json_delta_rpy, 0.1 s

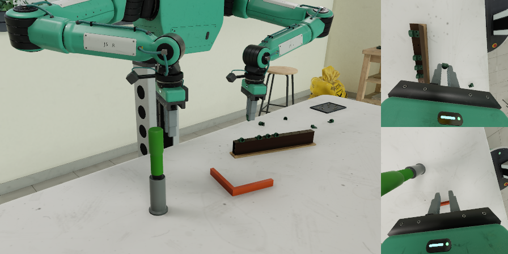R 505 -399 170, -1 1 -100, -93 36 1, 21. L 448 -1 104, -2 -2 -100, -88 48 1, 15. Base. Camera 1161 -896 500, -70 61 -36, 65 76 0

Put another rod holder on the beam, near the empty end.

{"left": {"position": {"x": 11.9, "y": 11.6, "z": 3.1}, "rotation": {"roll": 1.5, "pitch": -1.2, "yaw": -6.9}, "grip": 0.00}}
